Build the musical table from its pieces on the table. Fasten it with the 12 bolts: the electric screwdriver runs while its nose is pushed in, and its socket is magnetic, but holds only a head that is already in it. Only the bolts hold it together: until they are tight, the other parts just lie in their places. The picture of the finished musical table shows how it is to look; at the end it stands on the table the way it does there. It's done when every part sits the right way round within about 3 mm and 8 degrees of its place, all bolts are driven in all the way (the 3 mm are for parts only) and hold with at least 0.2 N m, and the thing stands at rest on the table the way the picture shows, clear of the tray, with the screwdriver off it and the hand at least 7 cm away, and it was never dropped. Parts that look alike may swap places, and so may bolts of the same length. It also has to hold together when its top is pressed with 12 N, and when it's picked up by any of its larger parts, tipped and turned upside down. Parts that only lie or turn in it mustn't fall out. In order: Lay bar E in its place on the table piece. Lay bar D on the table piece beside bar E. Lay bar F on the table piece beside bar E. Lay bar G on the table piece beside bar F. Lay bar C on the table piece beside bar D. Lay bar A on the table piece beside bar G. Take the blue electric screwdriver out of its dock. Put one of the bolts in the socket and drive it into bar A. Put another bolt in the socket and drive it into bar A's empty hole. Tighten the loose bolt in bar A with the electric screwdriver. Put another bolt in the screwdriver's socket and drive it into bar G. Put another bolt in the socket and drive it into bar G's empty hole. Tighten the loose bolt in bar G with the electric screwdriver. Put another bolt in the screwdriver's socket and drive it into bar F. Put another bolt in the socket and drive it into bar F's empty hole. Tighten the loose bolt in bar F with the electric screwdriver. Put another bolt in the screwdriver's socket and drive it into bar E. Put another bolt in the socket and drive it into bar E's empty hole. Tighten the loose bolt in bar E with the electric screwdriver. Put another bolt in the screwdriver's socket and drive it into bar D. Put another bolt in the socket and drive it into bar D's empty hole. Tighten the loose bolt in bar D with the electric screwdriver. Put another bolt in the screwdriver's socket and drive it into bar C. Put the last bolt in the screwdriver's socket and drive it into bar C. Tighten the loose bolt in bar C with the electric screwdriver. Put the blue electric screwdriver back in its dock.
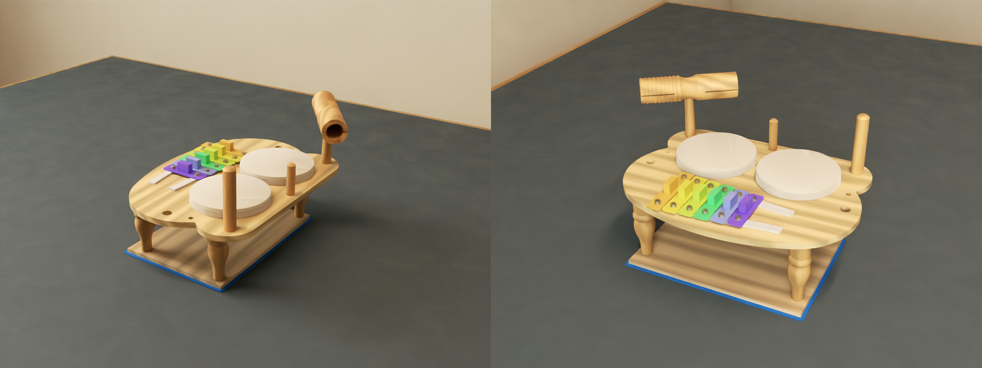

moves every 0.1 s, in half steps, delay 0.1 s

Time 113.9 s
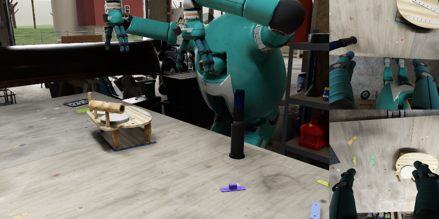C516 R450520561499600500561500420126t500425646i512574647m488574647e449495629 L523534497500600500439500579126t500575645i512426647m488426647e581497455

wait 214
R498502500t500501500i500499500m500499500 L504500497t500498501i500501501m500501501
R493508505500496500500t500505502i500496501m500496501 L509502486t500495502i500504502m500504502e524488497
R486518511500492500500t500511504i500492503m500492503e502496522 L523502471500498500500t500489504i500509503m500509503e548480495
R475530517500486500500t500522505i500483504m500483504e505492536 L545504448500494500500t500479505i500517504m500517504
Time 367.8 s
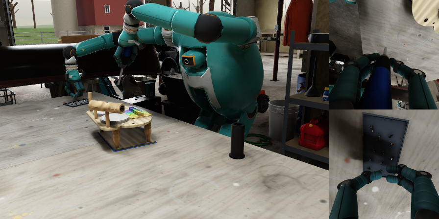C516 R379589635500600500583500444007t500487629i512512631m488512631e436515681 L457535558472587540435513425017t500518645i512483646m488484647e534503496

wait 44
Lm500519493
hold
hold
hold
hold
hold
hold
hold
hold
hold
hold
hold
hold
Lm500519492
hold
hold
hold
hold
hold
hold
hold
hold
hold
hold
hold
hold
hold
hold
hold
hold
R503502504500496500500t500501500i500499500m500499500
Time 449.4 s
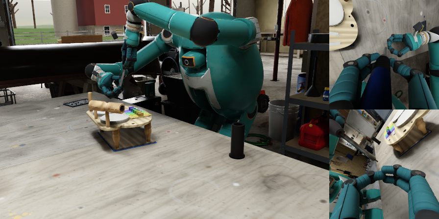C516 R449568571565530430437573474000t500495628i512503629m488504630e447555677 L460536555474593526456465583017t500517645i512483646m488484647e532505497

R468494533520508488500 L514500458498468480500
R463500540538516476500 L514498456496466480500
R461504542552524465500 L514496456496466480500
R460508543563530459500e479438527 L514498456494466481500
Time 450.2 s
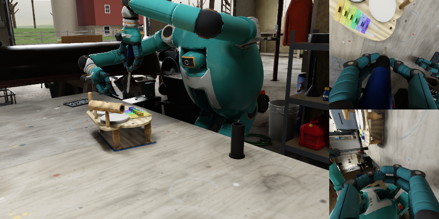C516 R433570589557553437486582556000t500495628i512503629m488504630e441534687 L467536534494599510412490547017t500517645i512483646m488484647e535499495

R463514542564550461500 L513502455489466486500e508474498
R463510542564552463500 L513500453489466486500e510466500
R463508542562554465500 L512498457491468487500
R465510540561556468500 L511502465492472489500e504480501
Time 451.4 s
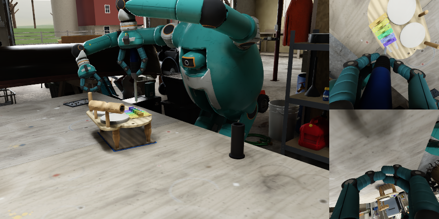C516 R409577616534586462594471519000t500495628i512503629m488504630e440512691 L472540520506600500401506514017t500517645i512483646m488484647e538492495

R465508542542576486500
R467508541540578488500 Lm500519492
R468510543539580490500
R466512543537582493500
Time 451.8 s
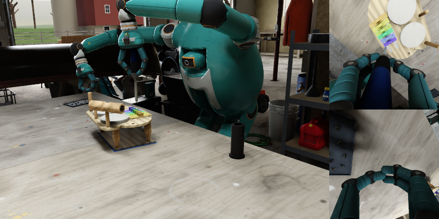C516 R401580626524593473582465455000t500495628i512503629m488504630e440509692 L472540520506600500401506514017t500517645i512483646m488484647e538492495

R463512542534584495500
R463510542532584498500
R461510542529584500500
R461510540525586503500e499490494
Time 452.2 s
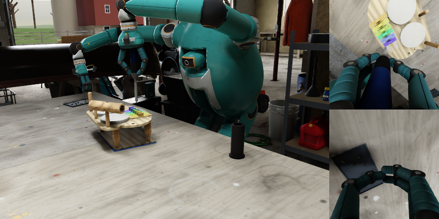C516 R393582636514598485536481409000t500495628i512503629m488504630e440507692 L472540520506600500401506514017t500517645i512483646m488484647e537492495

R461510540524586506500 Le500498502
R465512538522584508500
R476524535518570507500
R476510525512554510500
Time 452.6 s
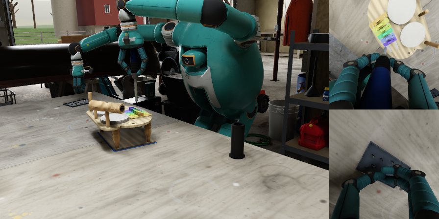C516 R384585645502600497470498405000t500495628i512503629m488504630e440507691 L472540520506600500401506514017t500517645i512483646m488484647e538492495

R489516518507532505500
R497516507502512502500
R498508500
hold
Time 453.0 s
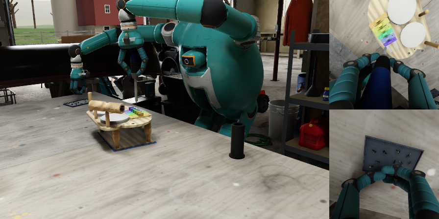C516 R383588648500600500456500410000t500495628i512503629m488504630e440508691 L472540520506600500401506514017t500517645i512483646m488484647e538492495

hold
hold
R500500500
Li500528484
hold
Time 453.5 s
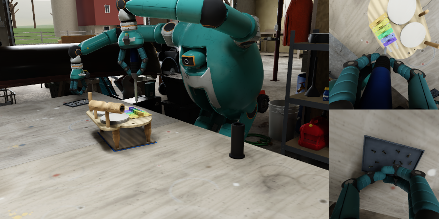C516 R383588648500600500457500410000t500495628i512503629m488504630e440508690 L472540520506600500401506514017t500517645i512483646m488484647e538492495

hold
hold
hold
hold
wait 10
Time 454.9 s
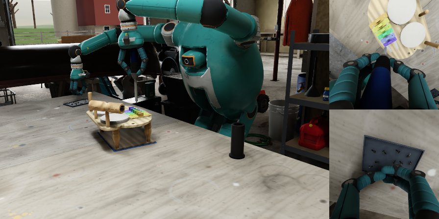C516 R383588648500600500457500410000t500495628i512503629m488504630e440508690 L472540520506600500401506514017t500517645i512483646m488484647e538492495

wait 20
Lt500476489
hold
hold
hold
hold
hold
hold
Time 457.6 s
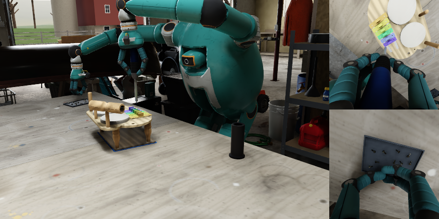C516 R383588648500600500457500410000t500495628i512503629m488504630e440508690 L472540520506600500401506514017t500517645i512483646m488484647e538492495

hold
hold
hold
hold
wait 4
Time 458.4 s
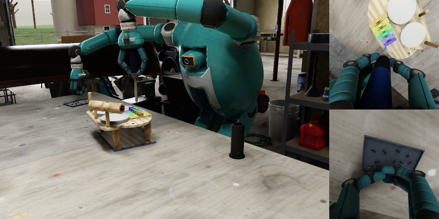C516 R383588648500600500457500410000t500495628i512503629m488504630e440508690 L472540520506600500401506514017t500517645i512483646m488484647e538492495

hold
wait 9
L500500500
L500508498
L499516496
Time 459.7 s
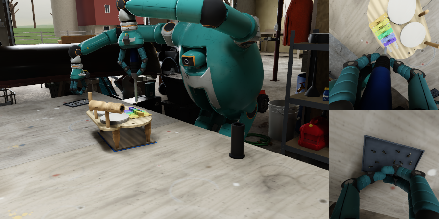C516 R383588648500600500457500410000t500495628i512503629m488504630e440508690 L472542520506600500401506514017t500517645i512483646m488484647e538492495

L500514498
L500510500
hold
hold
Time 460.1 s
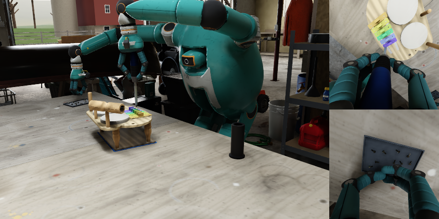C516 R383588648500600500457500410000t500495628i512503629m488504630e440508690 L472544520506600500401506514017t500517645i512483646m488484647e538493494

hold
hold
L500500500
hold
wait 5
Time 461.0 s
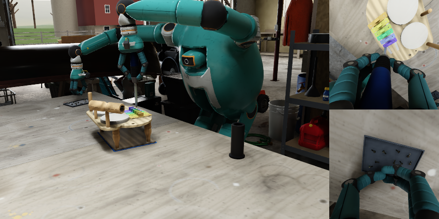C516 R383588648500600500457500410000t500495628i512503629m488504630e440508690 L472544520506600500401506514017t500517645i512483646m488484647e538494494

hold
hold
hold
hold
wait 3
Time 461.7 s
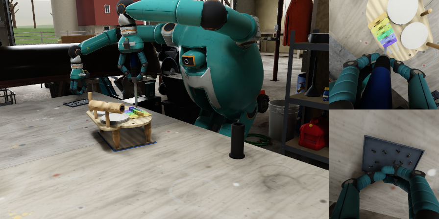C516 R383588648500600500457500410000t500495628i512503629m488504630e440508690 L472544520506600500401506514017t500517645i512483646m488484647e538494494

hold
hold
hold
hold
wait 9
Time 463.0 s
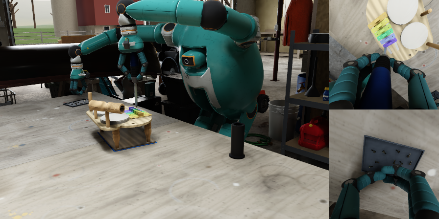C516 R383588648500600500457500410000t500495628i512503629m488504630e440508690 L472544520506600500401506514017t500517645i512483646m488484647e538494494

hold
hold
hold
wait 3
Li500528485
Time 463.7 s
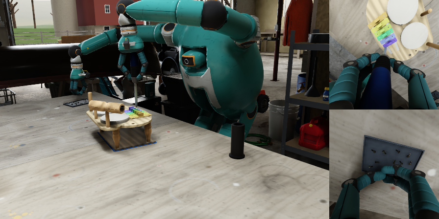C516 R383588648500600500457500410000t500495628i512503629m488504630e440508690 L472544520506600500401506514017t500517645i512483646m488484647e538494494

hold
hold
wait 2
L500498498
L496500491
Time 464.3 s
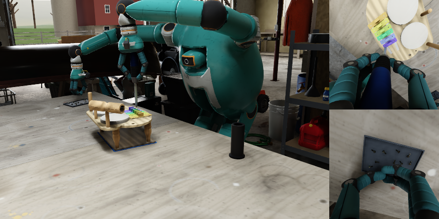C516 R383588648500600500457500410000t500495628i512503629m488504630e440508690 L471544519506600500401506514017t500517645i512483646m488484647e538494494

L495502487
L498502490
L499502496
L500502500
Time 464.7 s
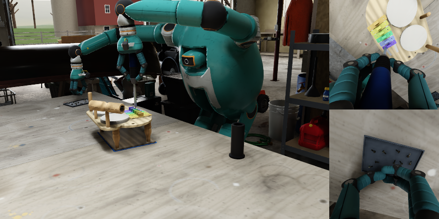C516 R383588648500600500457500410000t500495628i512503629m488504630e440508690 L471545517506600500401506514017t500517645i512483646m488484647e538494494

L500502502
L500502502
L500502500
L500502500
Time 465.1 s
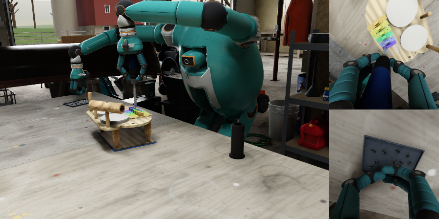C516 R383588648500600500457500410000t500495628i512503629m488504630e440508690 L471545518506600500401506514017t500517645i512483646m488484647e538494494

L500502500502500500500t500476488
hold
hold
hold
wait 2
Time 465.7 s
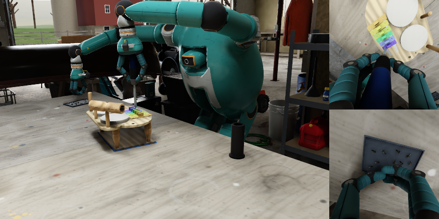C516 R383588648500600500457500410000t500495628i512503629m488504630e440508690 L471545518507600500401506514017t500517645i512483646m488484647e538495494

hold
Le496520499
hold
hold
L500502500
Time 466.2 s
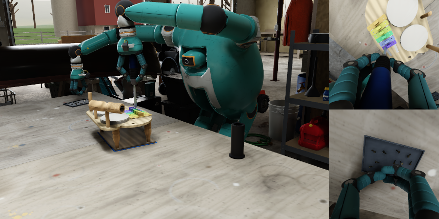C516 R383588648500600500457500410000t500495628i512503629m488504630e440508691 L471545518507600500401506514017t500517645i512483646m488484647e537497494

hold
hold
hold
L500500498
hold
hold
L500500500
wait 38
L502502502
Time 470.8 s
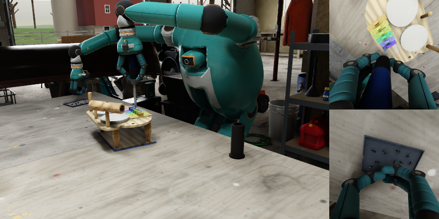C516 R383588648500600500457500410000t500495628i512503629m488504630e440508691 L471545517507600501401506514017t500517645i512483646m488484647e537497494

L505502503
hold
L502500502
L500498500
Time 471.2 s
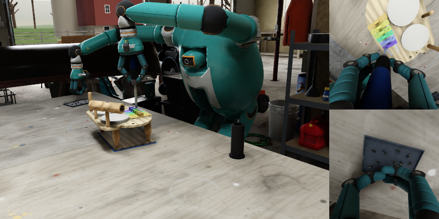C516 R383588648500600500457500410000t500495628i512503629m488504630e440508691 L472546518507600501401506514017t500517645i512483646m488484647e538497494

L498498500
L496500499
L498502498
L500502498
L502502498
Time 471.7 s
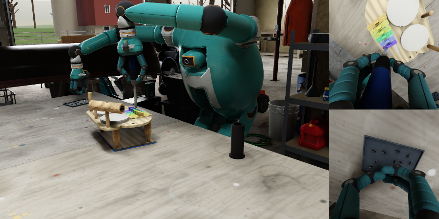C516 R383588648500600500457500410000t500495628i512503629m488504630e440508691 L471546518507600501401507514017t500517645i512483646m488484647e538497494

L504502499
L504502501
hold
L500500502
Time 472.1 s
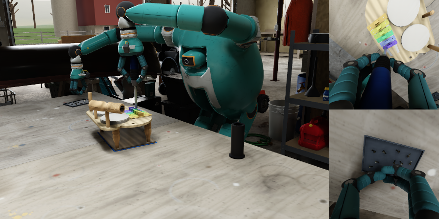C516 R383588648500600500457500410000t500495628i512503629m488504630e440508691 L472546518506600501401506514017t500518645i512483646m488484647e538498493

L499500504
L496502503
L496502501
L498500498
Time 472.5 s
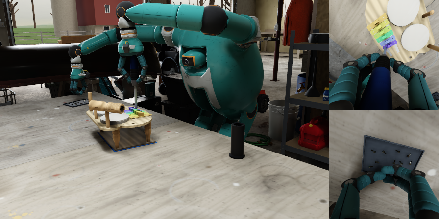C516 R383588648500600500457500410000t500495628i512503629m488504630e440508690 L471546518507600500401506514017t500517645i512483646m488484647e537498494

hold
hold
L500502498
L502500498
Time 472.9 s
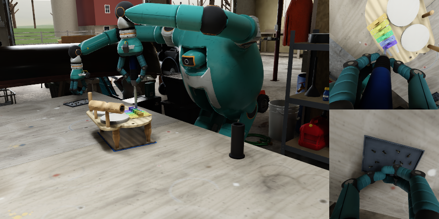C516 R383588648500600500457500410000t500495628i512503629m488504630e440508691 L471546518507600501401507514017t500517645i512483646m488484647e537498494

L504500497
L504502499
L502502502
L501502504
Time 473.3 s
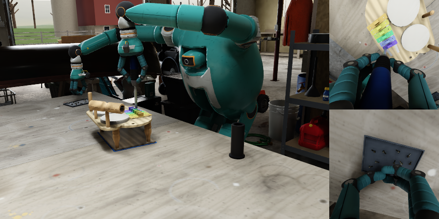C516 R383588648500600500457500410000t500495628i512503629m488504630e440508691 L472546518506600501401506514017t500518645i512483646m488484647e538498493

L499500504
L496500503
L496502499
L497500496
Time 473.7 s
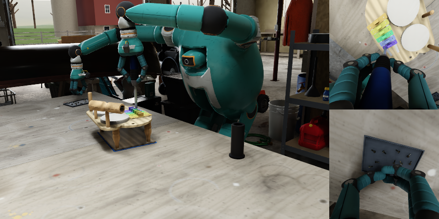C516 R383588648500600500457500410000t500495628i512503629m488504630e440508690 L471546518507600500401507514017t500517645i512483646m488484647e537498494

L499500496
L502500498
L504500497
L504502499
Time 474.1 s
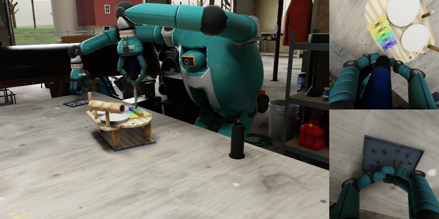C516 R383588648500600500457500410000t500495628i512503629m488504630e440508691 L471546518507600501401507514017t500518645i512483646m488484647e538498494

L505502503
L500500502
L498502500i500527485
hold
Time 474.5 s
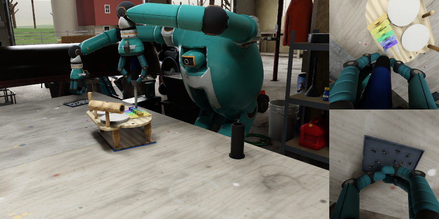C516 R383588648500600500457500410000t500495628i512503629m488504630e440508691 L471546518506600501401506514017t500518645i512483646m488484647e538498493

hold
hold
hold
Le492538500
hold
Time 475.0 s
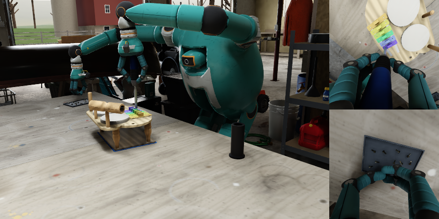C516 R383588648500600500457500410000t500495628i512503629m488504630e440508691 L471547518506600501401506514017t500518645i512483646m488484647e537501493

hold
L500500500
hold
hold
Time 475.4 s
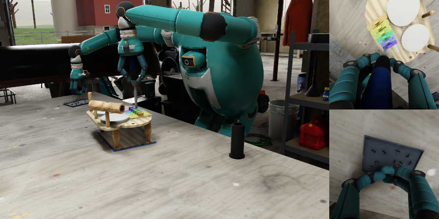C516 R383588648500600500457500410000t500495628i512503629m488504630e440508691 L471546518507600501401506514017t500518645i512483646m488484647e537502493

hold
hold
hold
hold
hold
hold
hold
hold
hold
hold
hold
hold
hold
hold
hold
hold
hold
hold
hold
hold
hold
hold
hold
hold
hold
hold
hold
hold
hold
hold
hold
hold
Lt500475488
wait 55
R500500500500496500500
R500500500500484500500 L500504500
R500498498500466500500e500492498 L500508500e500490500
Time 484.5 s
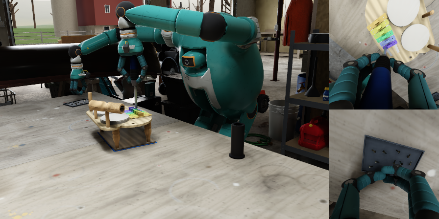C516 R383588648500600500465500406000t500495628i512503629m488504630e440508691 L471547518507600501401506514017t500518645i512483646m488484647e537502493

R502498498500440500500 L498510500
R502496500500420500500m500499500 L500508500e502490500
R502496502500410500500 L500508500
R500496500500404500500 L500508500
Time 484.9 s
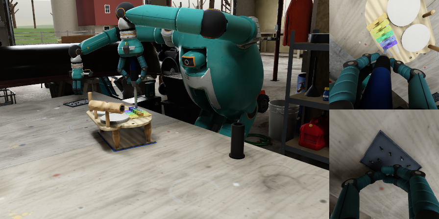C516 R383587648499600500525500403000t500495628i512503629m488504630e440507691 L471547518506600501401506514017t500518645i512483646m488484647e537500493

R500498498500402500500
R500496498500404500500 L498508500
R500496498500404500500
R500496500500402500500
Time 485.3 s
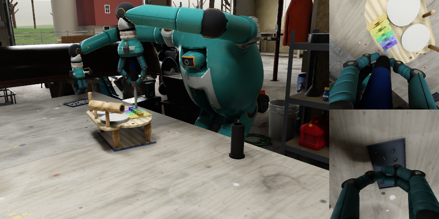C516 R383586647500600500583500445000t500495628i512503629m488504630e440507691 L471547518507600501401507514017t500518645i512483646m488484647e537500493

R500498502500402500500 L500508500
R500498502500404500500
R502500502500404500500t500499500i500502500m500501499
R502500502500404500500t500496501i500505501m500504500
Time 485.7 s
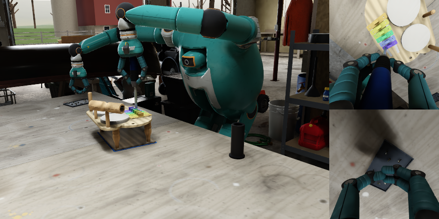C516 R383586648500600500600500506000t500494628i512503629m488504630e440508692 L471548518507600500401506514017t500518645i512483646m488484647e537500493

R503500504500404500500t500495501i500507501m500506500
R503500504500402500500t500495501m500505501e500492502
R500500502500402500500
R500500500500404500500 L500506498
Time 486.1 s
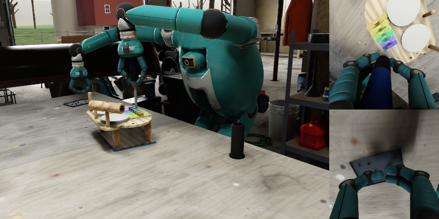C516 R384586648500600500564500577004t500489630i512510630m488510630e440507692 L471548518507600501401506514017t500518645i512483646m488484647e537501493

R502502502500404500500 L500500500i500527486
R502506502500402500500i500501500m500501500 L500500500
R500504500500402500500 L500498500
R500504500500404500500 L500496498
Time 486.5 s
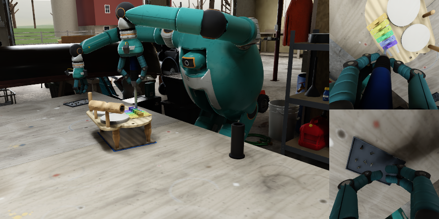C516 R384587649500600501504499600005t500488630i512510630m488510631e441508693 L471547518507600501401506514017t500518645i512483646m488484647e537500493

R500506500500404500500
R500506500500402500500t500499500i500501500m500501500
R500506500500402500500
R500506502500404500500
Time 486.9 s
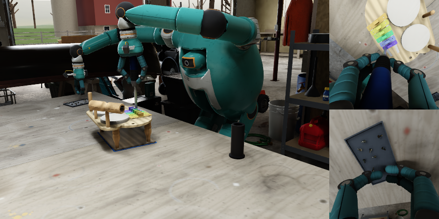C516 R384588649500600501429499571006t500488630i512511631m488511631e441509693 L471547518507600501401506514017t500518645i512483646m488484647e537500493

R500506502500408500500
R500504500500418500500
R498502500500440500500e499496496
R498502500500462500500
